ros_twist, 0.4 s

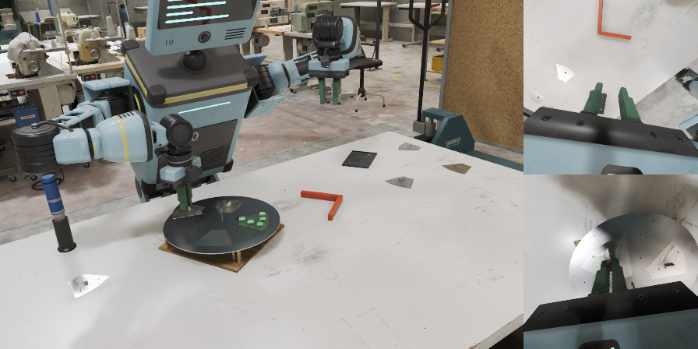R 367 -172 99, -1 0 -100, -47 88 0, 7. L 351 331 287, 1 1 -100, -87 -50 -1, 30. Base. Camera 1423 -567 645, -79 47 -39, 53 84 -6

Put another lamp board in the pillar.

right_twist: {linear: {x: 0.001, y: -0.001, z: -0.005}, angular: {x: 0.00, y: 0.00, z: 0.00}}
right_gripper: {position: 0.000}
left_twist: {linear: {x: 0.000, y: 0.000, z: 0.000}, angular: {x: 0.00, y: 0.00, z: 0.00}}
left_gripper: {position: 0.030}
cmd_vel: {linear: {x: 0.000, y: 0.000}, angular: {z: 0.000}}
